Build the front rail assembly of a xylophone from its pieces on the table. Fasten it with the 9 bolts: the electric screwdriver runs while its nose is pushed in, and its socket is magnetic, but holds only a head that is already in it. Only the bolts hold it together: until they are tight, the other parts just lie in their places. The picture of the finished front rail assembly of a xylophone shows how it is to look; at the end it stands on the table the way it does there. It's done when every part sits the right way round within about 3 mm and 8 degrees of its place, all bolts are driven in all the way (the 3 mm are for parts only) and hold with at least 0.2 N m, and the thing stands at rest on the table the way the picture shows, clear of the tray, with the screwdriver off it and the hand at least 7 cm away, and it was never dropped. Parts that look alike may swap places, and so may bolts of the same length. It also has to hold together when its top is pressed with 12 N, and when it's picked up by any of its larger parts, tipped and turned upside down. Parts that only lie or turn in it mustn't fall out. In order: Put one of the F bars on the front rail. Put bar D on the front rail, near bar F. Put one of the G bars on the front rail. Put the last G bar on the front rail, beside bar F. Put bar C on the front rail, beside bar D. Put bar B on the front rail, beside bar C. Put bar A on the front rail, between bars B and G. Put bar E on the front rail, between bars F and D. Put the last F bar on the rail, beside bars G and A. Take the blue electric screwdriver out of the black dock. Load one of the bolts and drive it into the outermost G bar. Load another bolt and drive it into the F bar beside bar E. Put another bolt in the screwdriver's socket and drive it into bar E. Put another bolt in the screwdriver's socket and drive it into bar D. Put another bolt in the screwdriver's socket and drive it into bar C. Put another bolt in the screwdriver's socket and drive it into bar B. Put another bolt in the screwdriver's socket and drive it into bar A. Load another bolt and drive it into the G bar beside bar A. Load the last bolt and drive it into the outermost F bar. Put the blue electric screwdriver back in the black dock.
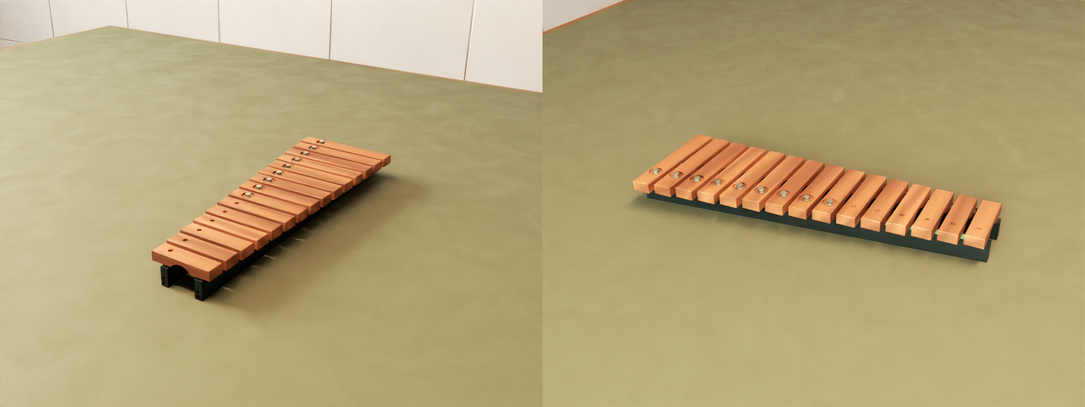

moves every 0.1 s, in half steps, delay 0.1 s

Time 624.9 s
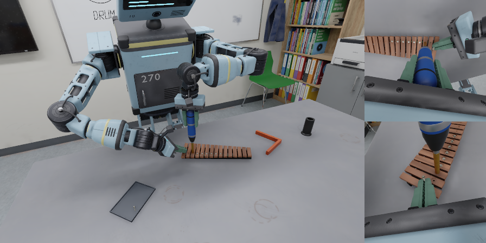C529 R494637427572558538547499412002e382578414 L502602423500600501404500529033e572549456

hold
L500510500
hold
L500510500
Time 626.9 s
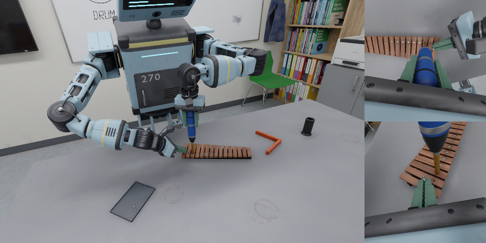C529 R494637428572558538547499412002e382578414 L502603423501600500404500529033e572549456

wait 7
L501510498
L501508498
L500504500
L500498500
L500492500
L501488498
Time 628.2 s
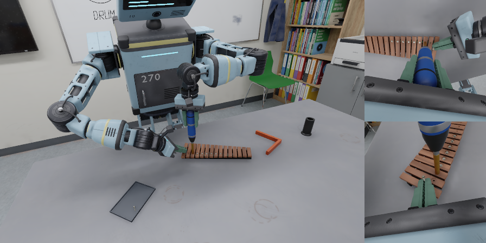C529 R494637428572558538547499412002e382578414 L502602423500600500404500529033e572549456

L501480498
L500468500
R499504502 L500458500
R497498500 L498448499
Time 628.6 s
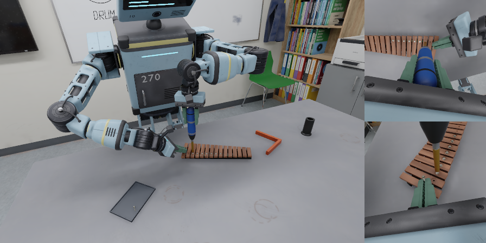C529 R494637428572558538547499412002e382578414 L502597423500600500404500529033e572546456

R494488495502500497500 L494440498
R488474489507500487500 L489440495
R478468482514500478500 L480450490
R469464471519500467500 L471462489
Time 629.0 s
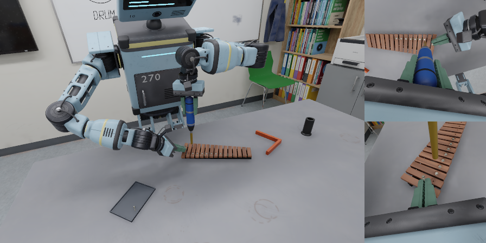C529 R492633426575553540547500412002e377581417 L501585422500600500404500529033e569540454

R469464465522500459500 L463470486e465476480
R473468468522500456500 L457476481
R484478478517500463500 L457482484
R498488489513500475500 L462484487
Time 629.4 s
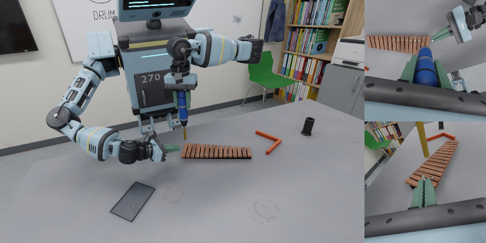C529 R486626419586523546547500412002e373591427 L492579419500600501404500529033e561536449

R508494499507500487500 L473488490
R512500504 L483490493
R508502506 L491494496
hold
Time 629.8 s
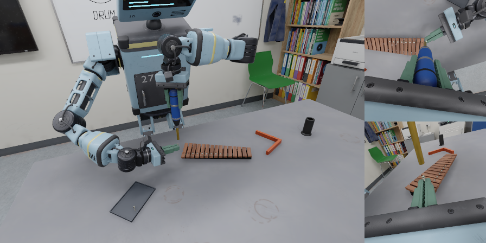C529 R487625419588514546547500412002e375594428 L487577417500600501404500529033e556534447

hold
hold
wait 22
L499500502
L500504503
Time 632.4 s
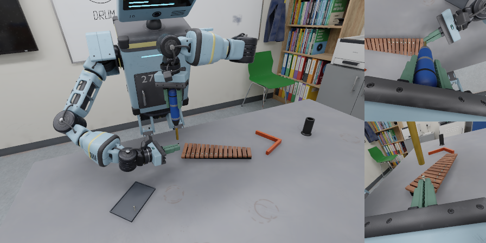C529 R488625419588514546547500412002e375594428 L487577417500600500404500529033e556535447

L502510504
L504516505
L503520507
L502518504
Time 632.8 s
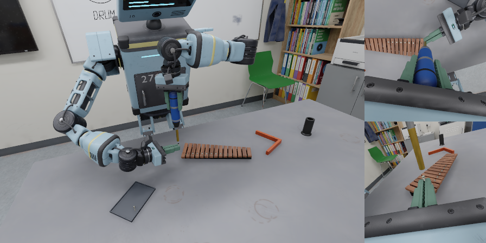C529 R488625419587514546547500412002e375594428 L487580418500600500404500529033e557537447

L499512502
L499508502
L499504502
L500500500
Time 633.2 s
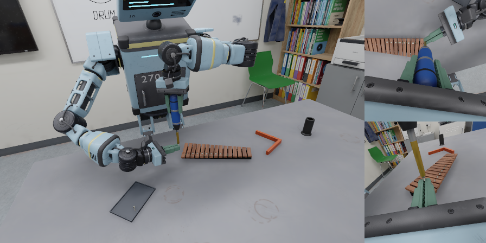C529 R488625419587514546547500412002e375594428 L487583418500600500404500529033e558538447

L500500500
hold
L500500500
L502500501
L500500503
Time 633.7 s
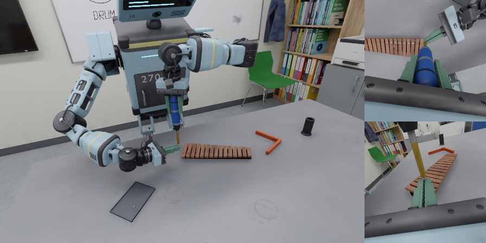C529 R487625419587514546547500412002e375594428 L487583418500600501404500529033e558538447

L498500503
hold
L497500498
hold
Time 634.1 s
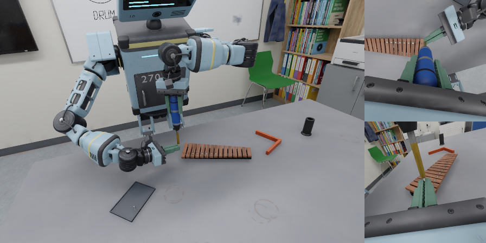C529 R487625419587514546547500412002e375594428 L487583418500600500404500529033e557538447

L500500497
L501500498
L504500498
L504500501
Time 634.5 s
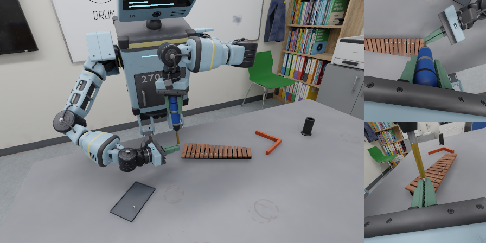C529 R487625419588514546547500412002e375594428 L487583418500600501404500529033e557539447

hold
hold
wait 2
L501500498
hold
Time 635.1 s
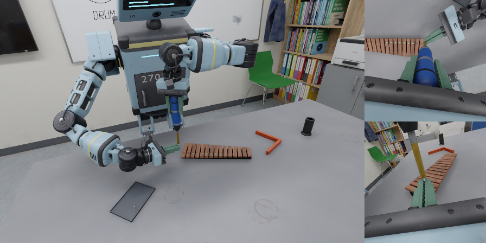C529 R488625419587514546547500412002e375594428 L487583418500600501404499529033e558539448

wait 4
L500500500
L497504500
L497508500
L497510500
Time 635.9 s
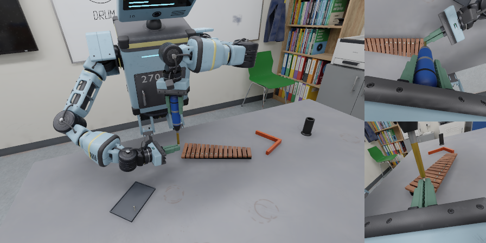C529 R487625419587515546547500412002e375594428 L487584418500600501404500529033e557539447

L497510500
hold
hold
L500502500
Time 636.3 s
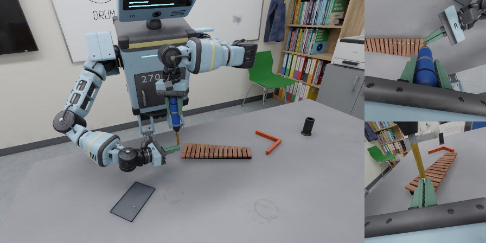C529 R487625419587515546547500412002e375594428 L487585418501600501404500529033e557539447

L500496500
L500494500
L500494500
hold
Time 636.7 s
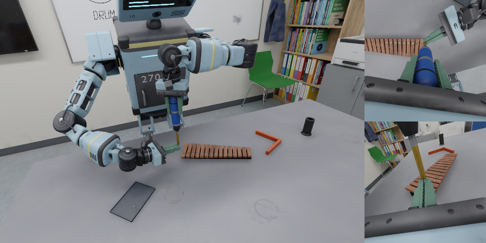C529 R488625419587514546547500412001e375594428 L487584418501600501404500529033e557539447

L500496500
hold
hold
hold
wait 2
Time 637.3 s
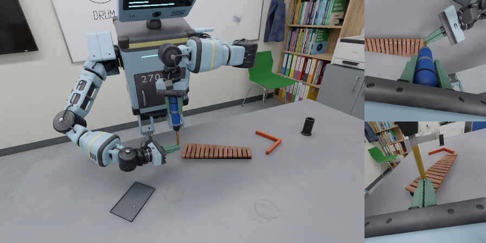C529 R488625419588514546547500412001e375594428 L487584418500600501404500529033e557539447

hold
hold
hold
hold
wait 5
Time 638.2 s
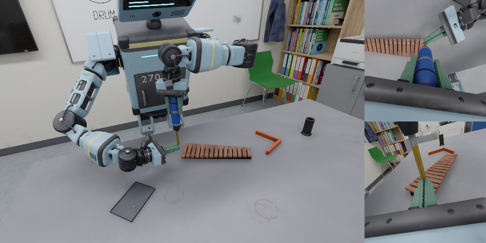C529 R488625419588514546547500412001e375594428 L487584418500600501404500529033e557539447

hold
hold
hold
hold
